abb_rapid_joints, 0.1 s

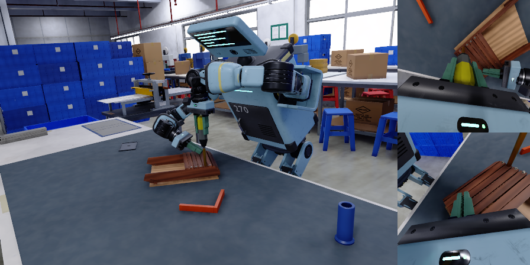R joints 76 37 -59 103 -67 74 -71, 393 -45 72, -44 75 -49, 86 50 0, 3. L joints 136 28 -94 105 104 -89 82, 469 91 209, 1 0 -100, 9 -100 0, 33. Torso joints 363. Base. Camera 1129 1002 513, -56 -79 -27, -80 59 -8
T_ROB_R: MoveAbsJ [75.9,37.5,-58.8,103.1,-66.7,73.5,-71.2], vmax, fine, tool0;
T_ROB_R: g_MoveTo 3.4;
T_ROB_L: MoveAbsJ [135.6,28.2,-94.3,105.4,103.7,-89.2,81.9], vmax, fine, tool0;
T_ROB_L: g_MoveTo 33.3;
Set_torso [362.8];
Set_base [0.0,0.0,0.0];

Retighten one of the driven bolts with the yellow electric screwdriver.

T_ROB_R: MoveAbsJ [75.9,37.4,-59.0,102.8,-67.1,73.7,-71.2], vmax, fine, tool0;
T_ROB_R: g_MoveTo 6.7;
T_ROB_L: MoveAbsJ [135.3,28.2,-94.6,105.4,103.3,-89.0,81.9], vmax, fine, tool0;
T_ROB_L: g_MoveTo 1.4;
